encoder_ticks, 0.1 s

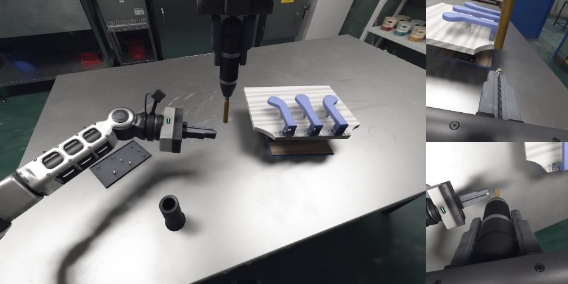R joints 115 19 -94 79 112 -98 63, 468 -62 1064, 0 0 -100, -4 -100 0, 37. L joints 43 32 -56 88 123 -49 104, 459 -25 877, 0 -98 -21, -100 0 0, 2. Torso joints 350. Base. Head -4 48. Camera 119 -5 1221, 67 -5 -74, -7 -100 0
3352,2267,982,2947,3326,931,2759,37,2540,2408,1415,3046,3448,1493,3235,2,350,0,0,2048,2002,2594

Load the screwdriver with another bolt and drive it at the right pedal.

3352,2212,978,2905,3330,934,2771,27,2538,2407,1415,3043,3448,1492,3230,0,352,0,0,2048,2000,2594
